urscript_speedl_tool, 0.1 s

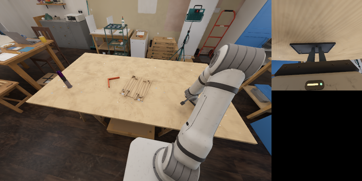R 507 651 478, 55 77 34, -52 -1 86, 12. Base. Head 10 48. Camera 675, 0 74 67, 100 0 0

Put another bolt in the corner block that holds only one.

speedl(in_tool([0.012, 0.001, 0.016, 0.00, 0.00, 0.00]), a=5)
rq_move(227)
set_base([0.000, 0.000, 0.00])
set_head([0.00, 0.00])
